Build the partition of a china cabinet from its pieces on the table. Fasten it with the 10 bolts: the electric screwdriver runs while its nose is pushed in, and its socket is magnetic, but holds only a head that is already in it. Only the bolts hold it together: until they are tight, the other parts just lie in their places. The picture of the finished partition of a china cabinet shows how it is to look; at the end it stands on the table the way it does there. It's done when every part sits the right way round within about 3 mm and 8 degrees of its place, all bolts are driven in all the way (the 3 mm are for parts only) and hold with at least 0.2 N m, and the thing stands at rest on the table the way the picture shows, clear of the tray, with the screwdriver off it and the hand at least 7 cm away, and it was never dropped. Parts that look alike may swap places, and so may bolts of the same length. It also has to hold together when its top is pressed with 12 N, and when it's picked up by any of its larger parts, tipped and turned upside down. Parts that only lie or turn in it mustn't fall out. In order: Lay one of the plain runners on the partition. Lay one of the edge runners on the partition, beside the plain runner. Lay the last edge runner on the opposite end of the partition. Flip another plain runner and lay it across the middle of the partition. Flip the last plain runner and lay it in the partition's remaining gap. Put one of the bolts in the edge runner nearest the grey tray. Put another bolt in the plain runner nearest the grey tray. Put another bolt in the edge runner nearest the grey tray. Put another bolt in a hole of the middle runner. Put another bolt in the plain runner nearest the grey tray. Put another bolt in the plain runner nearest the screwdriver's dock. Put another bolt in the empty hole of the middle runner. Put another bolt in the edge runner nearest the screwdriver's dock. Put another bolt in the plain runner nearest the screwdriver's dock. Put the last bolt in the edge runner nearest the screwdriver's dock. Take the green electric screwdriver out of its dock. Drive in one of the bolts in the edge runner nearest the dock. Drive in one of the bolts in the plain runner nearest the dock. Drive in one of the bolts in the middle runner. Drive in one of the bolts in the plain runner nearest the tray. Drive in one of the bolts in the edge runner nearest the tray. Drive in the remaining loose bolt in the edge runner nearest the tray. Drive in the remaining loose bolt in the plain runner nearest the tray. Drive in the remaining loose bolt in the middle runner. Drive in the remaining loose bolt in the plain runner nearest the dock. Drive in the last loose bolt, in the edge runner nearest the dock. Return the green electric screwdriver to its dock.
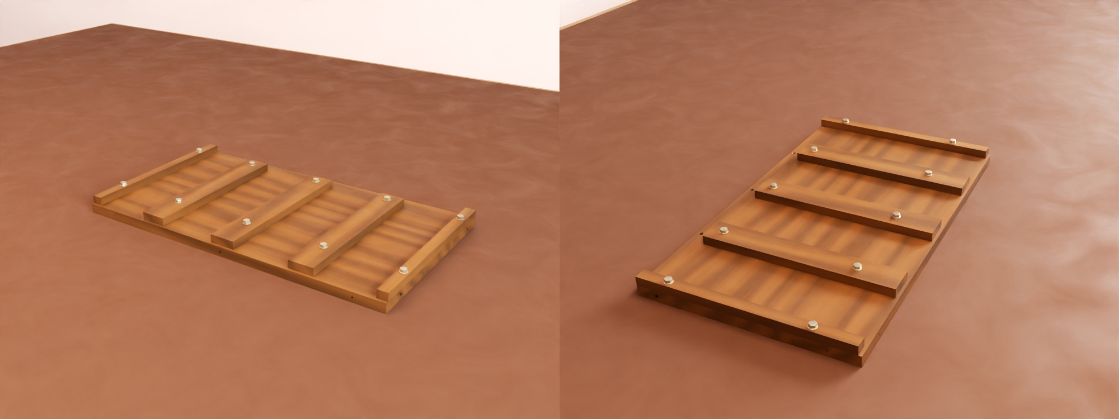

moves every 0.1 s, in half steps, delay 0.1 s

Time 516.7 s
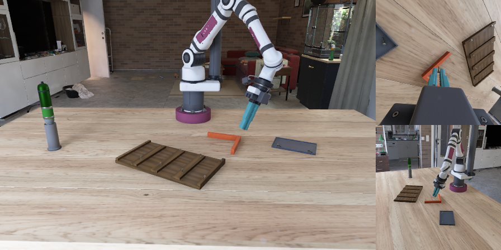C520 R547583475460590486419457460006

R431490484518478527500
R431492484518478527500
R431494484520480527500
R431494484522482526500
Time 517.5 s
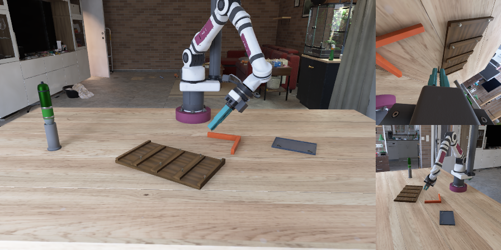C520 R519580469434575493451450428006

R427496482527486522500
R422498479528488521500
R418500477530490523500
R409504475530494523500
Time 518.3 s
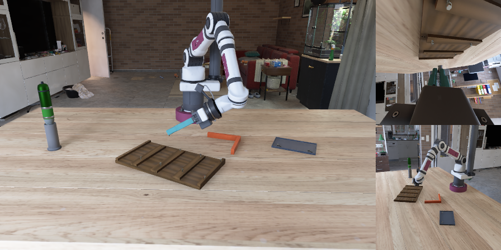C520 R483579459414550510475476406006

R402518479522506513500
R407518482518508511500
R413518490514508509500
R426520495510506507500
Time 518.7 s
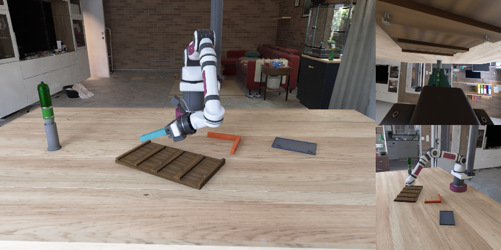C520 R460583454410537524471492405006

R442524496508504507500
R464528495504502505500
R482528496
R493524498
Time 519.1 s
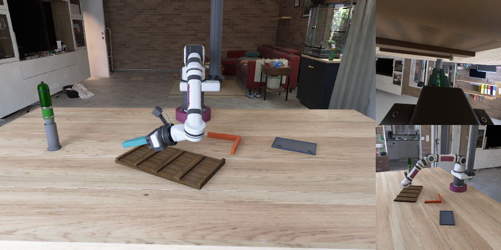C520 R447588453410532531466497406006

R497516500
R500508500
hold
hold
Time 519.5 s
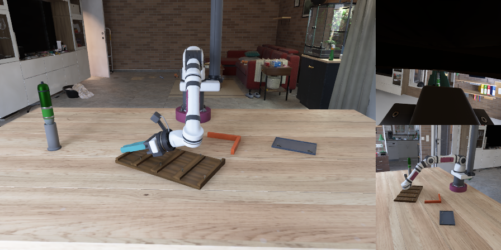C520 R446592453410531530467497406006

hold
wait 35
R498504501
R498506501
R500506500
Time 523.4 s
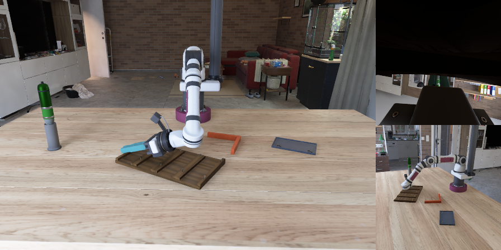C520 R446592453410532530467496406006

R500506500
R500506500
R500506500
hold
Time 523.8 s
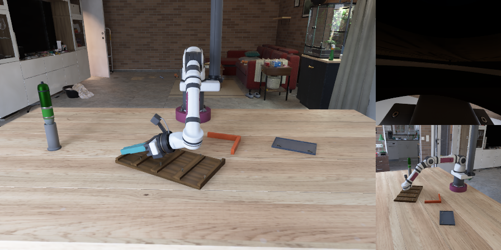C520 R446593453410531530467496406006

hold
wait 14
R500502500
hold
hold
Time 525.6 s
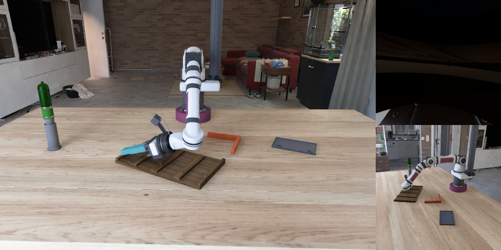C520 R446594453410532530467496406006

R499500498500500500509
hold
hold
hold
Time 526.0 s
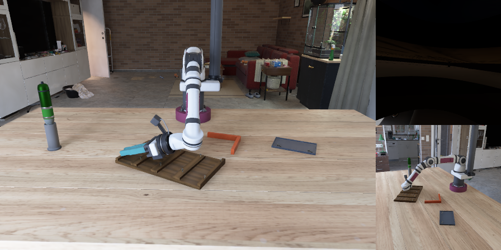C520 R446594453410532530467496406014

hold
hold
hold
hold
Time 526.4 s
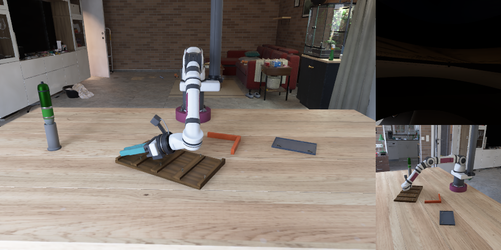C520 R446594453410532530467496406015

hold
hold
hold
hold
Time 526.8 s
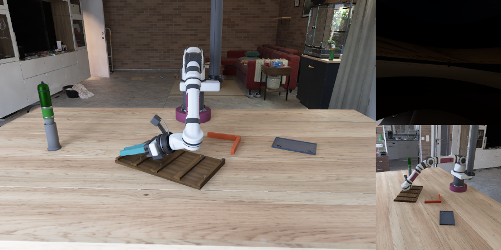C520 R446594453410532530467496406015

hold
hold
hold
hold
